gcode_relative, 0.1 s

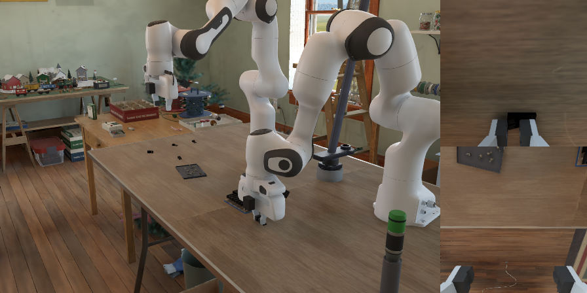R 585 -259 325, 0 0 -100, 0 100 0, 80. L 459 156 15, 0 0 -100, 2 100 0, 11. Camera 1202 1146 635, -50 -82 -30, -85 52 -2

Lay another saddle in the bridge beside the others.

T2 G91 G1 X-0.8 Y-1.3 Z4.4 A0.0 B0.0 C-1.0 S6.9
